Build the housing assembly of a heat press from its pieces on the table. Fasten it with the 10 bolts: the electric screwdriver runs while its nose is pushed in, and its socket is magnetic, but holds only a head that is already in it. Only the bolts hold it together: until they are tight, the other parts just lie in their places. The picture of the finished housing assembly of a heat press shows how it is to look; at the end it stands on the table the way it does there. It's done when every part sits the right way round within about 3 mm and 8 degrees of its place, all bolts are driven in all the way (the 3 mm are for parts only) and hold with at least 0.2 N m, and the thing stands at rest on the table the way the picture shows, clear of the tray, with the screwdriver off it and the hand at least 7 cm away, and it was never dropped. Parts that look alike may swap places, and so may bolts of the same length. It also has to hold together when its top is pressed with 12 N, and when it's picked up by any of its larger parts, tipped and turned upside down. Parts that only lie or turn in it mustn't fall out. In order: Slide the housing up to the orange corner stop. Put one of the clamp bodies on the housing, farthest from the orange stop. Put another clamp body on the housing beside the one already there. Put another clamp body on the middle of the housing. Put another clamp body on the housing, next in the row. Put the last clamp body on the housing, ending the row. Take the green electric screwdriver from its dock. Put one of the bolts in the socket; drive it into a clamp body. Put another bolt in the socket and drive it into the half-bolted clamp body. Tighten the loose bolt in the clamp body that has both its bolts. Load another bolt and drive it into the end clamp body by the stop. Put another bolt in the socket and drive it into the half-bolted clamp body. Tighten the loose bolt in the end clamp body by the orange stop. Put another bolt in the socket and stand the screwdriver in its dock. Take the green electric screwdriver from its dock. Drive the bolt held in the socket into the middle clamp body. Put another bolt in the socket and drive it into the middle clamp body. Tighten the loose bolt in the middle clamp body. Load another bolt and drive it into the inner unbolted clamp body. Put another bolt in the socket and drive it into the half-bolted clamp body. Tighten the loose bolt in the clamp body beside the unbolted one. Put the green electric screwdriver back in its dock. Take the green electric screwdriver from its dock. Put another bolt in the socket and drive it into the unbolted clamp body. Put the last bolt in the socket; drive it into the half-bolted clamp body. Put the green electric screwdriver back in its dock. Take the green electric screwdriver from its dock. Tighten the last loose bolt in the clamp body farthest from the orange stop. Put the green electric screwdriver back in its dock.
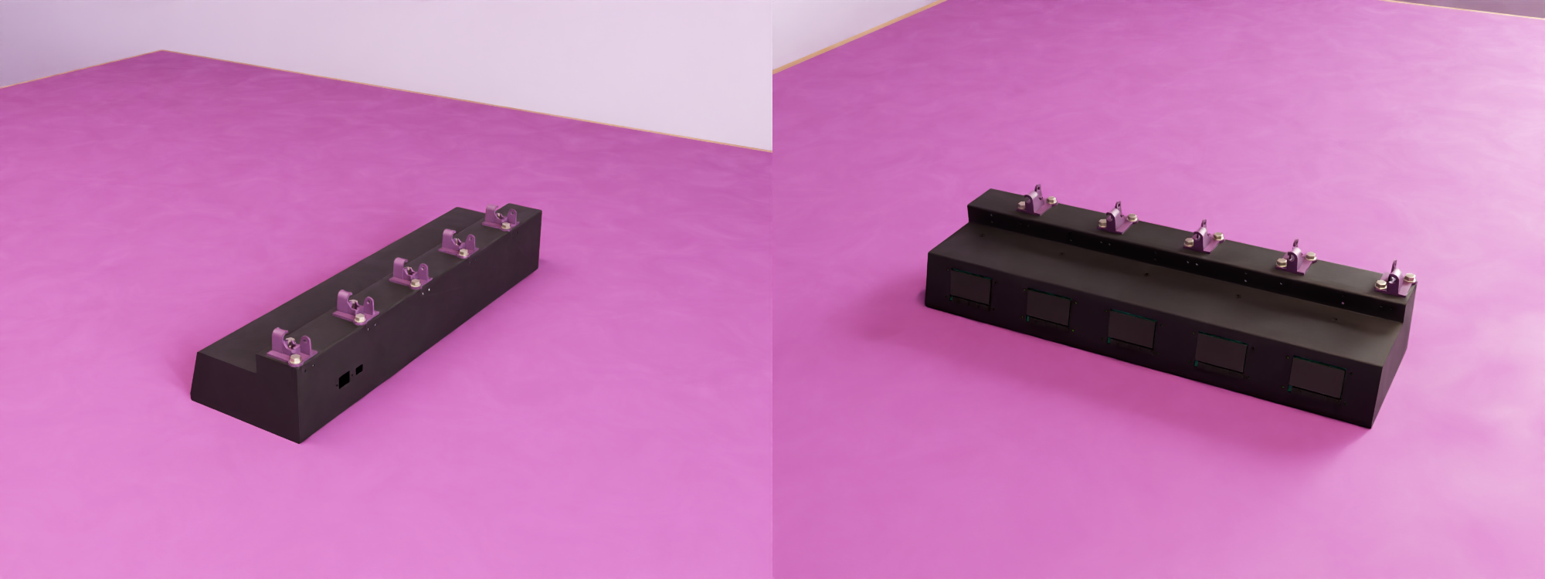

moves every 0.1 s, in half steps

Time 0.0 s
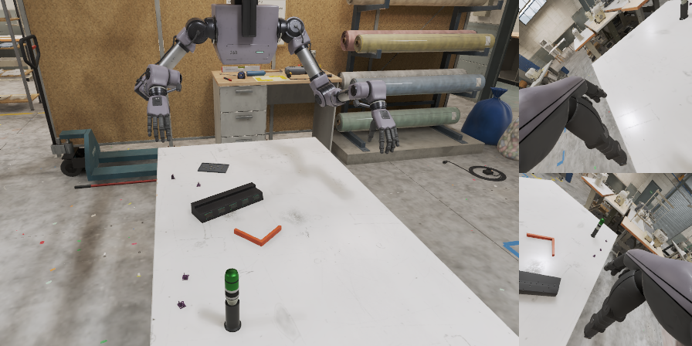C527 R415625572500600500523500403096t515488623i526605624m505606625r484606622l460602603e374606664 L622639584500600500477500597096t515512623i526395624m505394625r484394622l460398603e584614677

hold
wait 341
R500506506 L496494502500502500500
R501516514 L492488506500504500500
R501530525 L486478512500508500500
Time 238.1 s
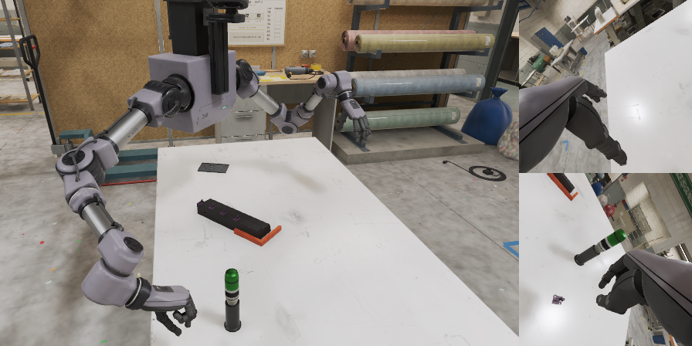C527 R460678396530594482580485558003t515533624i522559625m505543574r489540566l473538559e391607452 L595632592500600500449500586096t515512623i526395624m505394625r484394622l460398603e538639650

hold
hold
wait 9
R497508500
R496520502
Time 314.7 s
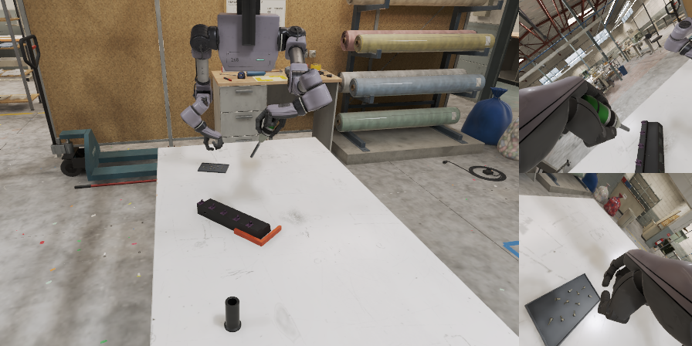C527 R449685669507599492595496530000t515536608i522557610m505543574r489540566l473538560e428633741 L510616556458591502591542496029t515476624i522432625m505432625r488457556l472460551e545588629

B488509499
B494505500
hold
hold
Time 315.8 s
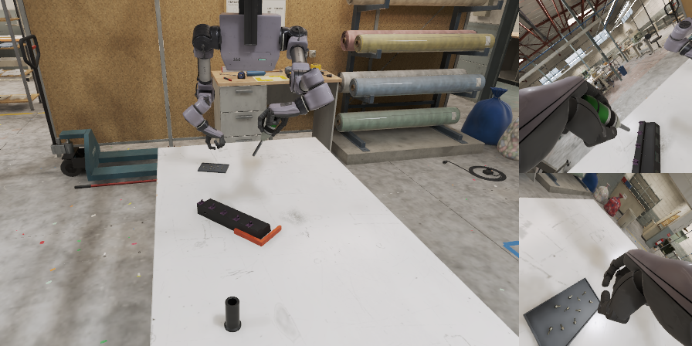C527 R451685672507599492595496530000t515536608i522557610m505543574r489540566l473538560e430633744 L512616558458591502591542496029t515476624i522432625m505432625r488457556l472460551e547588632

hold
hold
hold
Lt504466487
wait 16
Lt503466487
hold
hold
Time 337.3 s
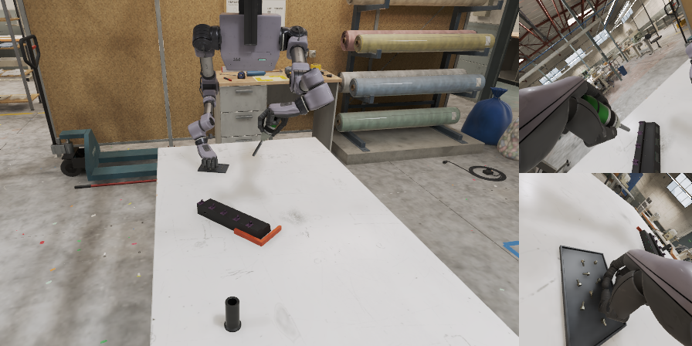C527 R442711666495600491567497426000t515539608i521553609m505543574r489540566l473538560e435625757 L512616558458591502591542496029t515476624i522432625m505433625r488457556l472460551e547588632

Rt500504500i499496500 Lt504468489i500516495
Rt500503500 Li499516495m499515494
Rt500500499i500499499 Li499516495m499515494
Rt501500499i500498499m500500498r500500498l500500498 Lt503468489i500516495
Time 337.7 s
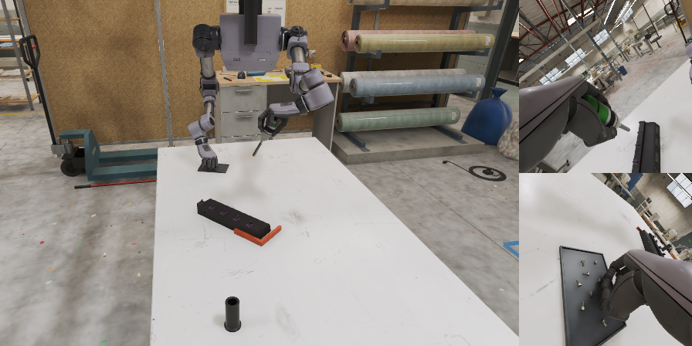C527 R442711666496600491567497426000t515540608i521552609m505543574r489540566l473538560e435625757 L512616558458591502591542496029t515476624i522432625m505433625r488457556l472460551e547588632

Rt501502499i500497499m500500497r500500497 Lt503469489i500516495m499514494
Rm500500497l500500497 Li500516495m499514494
Rm500500497r500500497 Li500516495m499514494
Rm500500497r500501498l500501498 Lt504468488i500516495m499515494
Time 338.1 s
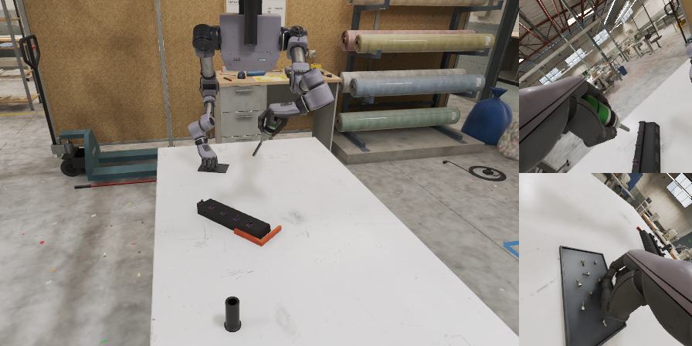C527 R442711666496600491567496426000t515540608i521551609m505543570r489540562l473538556e435625757 L512616558458591502591542496029t515476624i522432625m505432625r488457556l472460551e547588632

Rr500501498 Li500516495m499515494
R500500500t501504498i500496498m500500498r500501498l500501498 Li500516495m499515494
R500498500 Li500516495m499515494
R500494500m500501498 Li500516495m499515494
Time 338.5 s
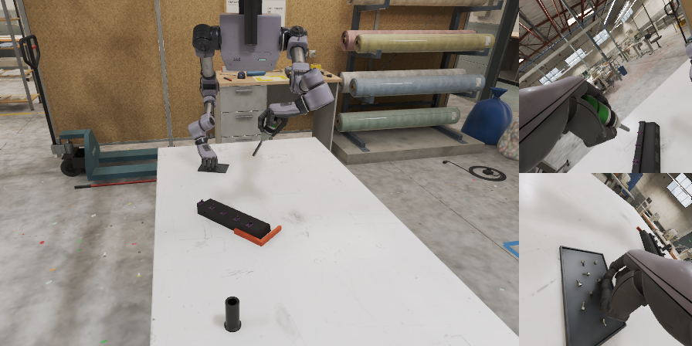C527 R442711666495600491567497426000t515540608i521551610m505544568r488541560l473539554e435625757 L512616558458591502591542496029t515476624i522432625m505432625r488457556l472460551e547588632

R499488499r500500499l500500499 Li500516495m499515494
R499484499 Li500516495m499515494
R501480499 Li500516495m499515494
R501478499 Li500516495m499515494
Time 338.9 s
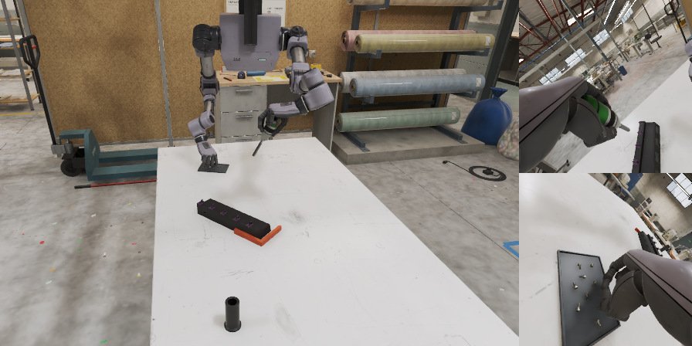C527 R442707666495600491567497426000t515540608i521551610m505544566r488541559l473539554e435624758 L512616558458591502591542496029t515476624i522432625m505432625r488457556l472460551e547588632

R501478499 Li500516495m499515494
R501484499 Li500516495m499515494
R501490499 Li500516495m499515494
R499496499 Li500516495m499515494
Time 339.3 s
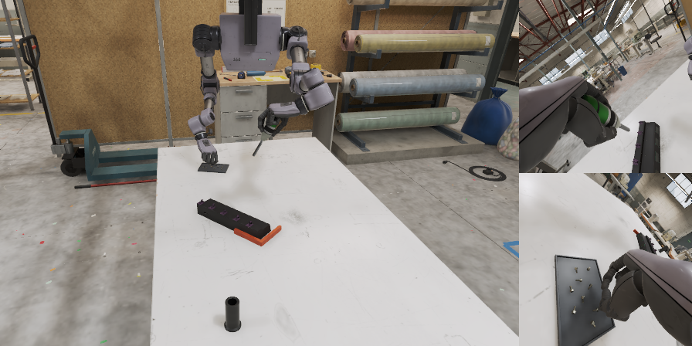C527 R443704666495600491567497426000t515540608i521551610m505544566r488541559l473539554e436624759 L512616558458591502591542496029t515476624i522432625m505432625r488457556l472460551e547588632

R499498499 Li500516495m499515494
Li500516495m499515494
Li500516495m499515494
Li500516495m499515494
Li500516495m499515494
Li500516495m499515494
Li500516495m499515494
Li500516495m499515494
Li500516495m499515494
Li500516495m499515494
Li500516495m499515494
Li500516495m499515494
Li500516495m499515494
Li500516495m499515494
Li500516495m499515494
Li500516495m499515494
Li500516495m499515494
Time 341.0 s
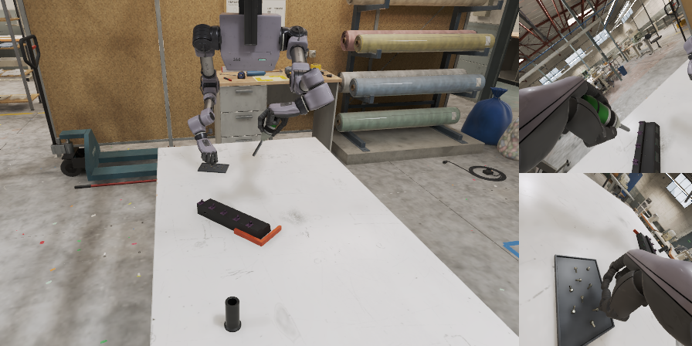C527 R442704666495600491567497426000t515540608i521551610m505544566r488541559l473539554e435623759 L512616558458591502591542496029t515476624i522432625m505432625r488457556l472460551e547588632

R500492500 Li500516495m499515494
R500480497499498501500 Li500516495m499515494
R506466487496494499500 Li500516495m499515494
R515456471491490498500 Li500516495m499515494
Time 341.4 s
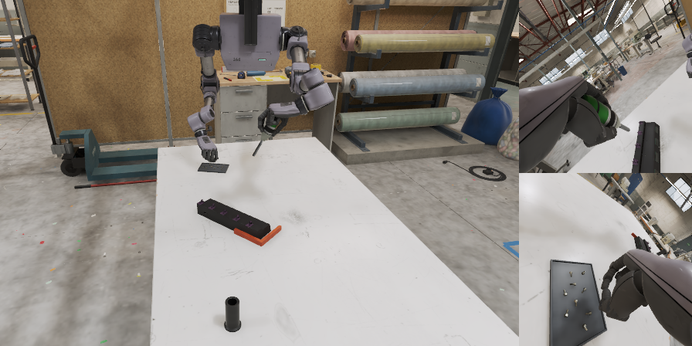C527 R443699664496599489569495428000t515540608i521551610m505544566r488541559l473539554e435623760 L512616558458591502591542496029t515476624i522432625m505432625r488457556l472460551e547588632

R523458451487482499500 Li500516495m499515494
R532460435483476498500 Li500516495m499515494
R537466426480472495500 Li500516495m499515494
R538468422478470494500 Li500516495m499515494
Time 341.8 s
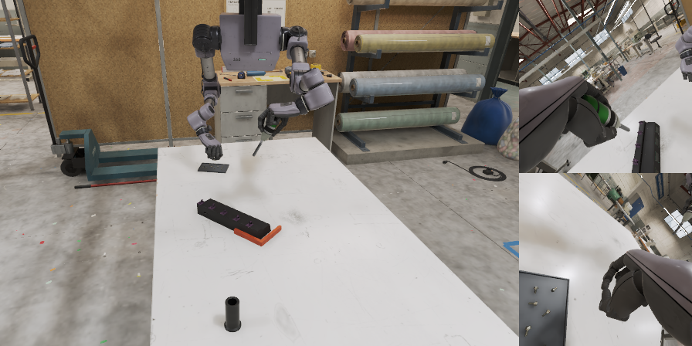C527 R451690650501597475581485443000t515540608i521551610m505544566r488541559l473539554e438628752 L512616558458591502591542496029t515476624i522432625m505432625r488457556l472460551e547588632

R538470419478470494500 Li500516495m499515494
R538470419478472494500 Li500516495m499515494
R538468419477470496500 Li500516495m499515494
R538468419477470496500 Li500516495m499515494
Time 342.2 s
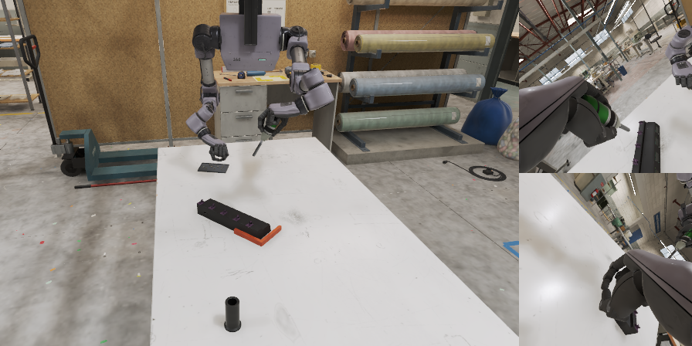C527 R459683631511591461591474466000t515540608i521551610m505544566r488541559l473539554e437636737 L512616558458591502591542496029t515476624i522432625m505432625r488457556l472460551e547588632

R537470420477470496500i500496497 Li500516495m499515494
R533472422480472495500 Li500516495m499515494
R533468422480470495500 Li500516495m499515494
R534466423477470496500 Li500516495m499515494
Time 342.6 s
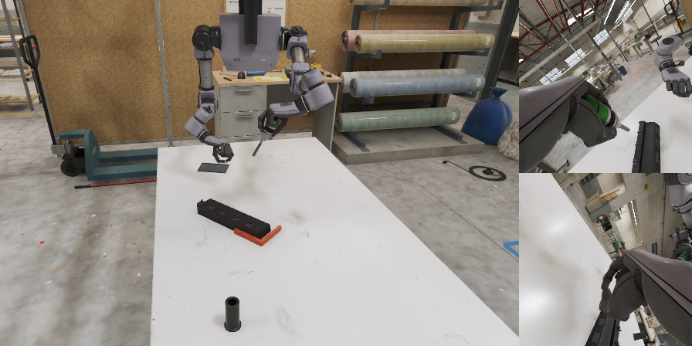C527 R468676614524583451594468492000t515540608i521551609m505544566r488541559l473539554e437641719 L512616558458591502591542496029t515476624i522432625m505432625r488457556l472460551e547588632

R536468425477472496500 Li500516495m499515494
R533472422480472495500 Li500516495m499515494
R534472418480470495500 Li500516495m499515494
R538470410477470496500 Li500516495m499515494
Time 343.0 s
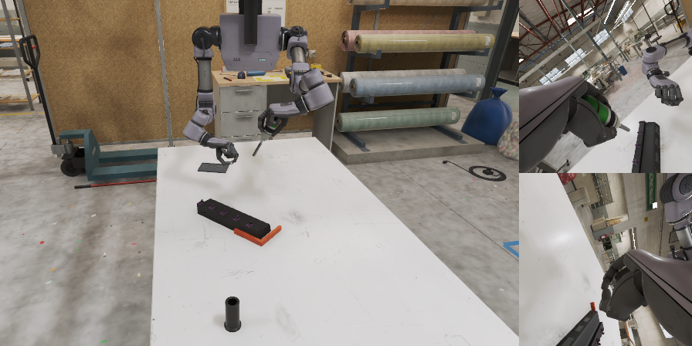C527 R476670596538574445592466518000t515540608i521551609m505544566r488541559l473539554e437641699 L512616558458591502591542496029t515476624i522432625m505432625r488457556l472460551e547588632

R541470413477470496500 Li500516495m499515494
R540470417477470496500 Li500516495m499515494
R537472417477470496500 Li500516495m499515494
R535474416479470497500 Li500516495m499515494
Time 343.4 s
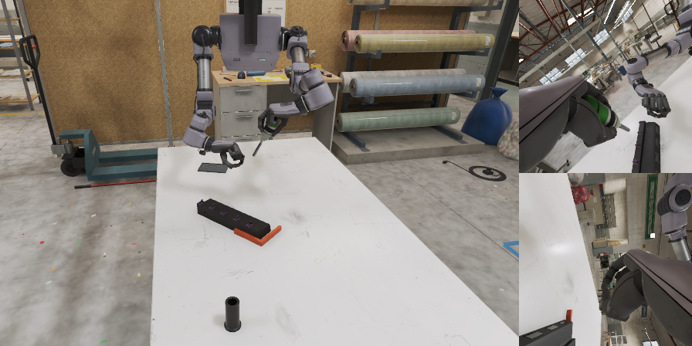C527 R485663578553563443584468544000t515540608i521551609m505544566r488541559l473539554e439636675 L512616558458591502591542496029t515476624i522432625m505432625r488457556l472460551e547588632

R535472416479470497500 Li500516495m499515494
R536472422479472497500 Li500516495m499515494
R536466430481474497500 Li500516495m499515494
R534462442486480498500 Li500516495m499515494
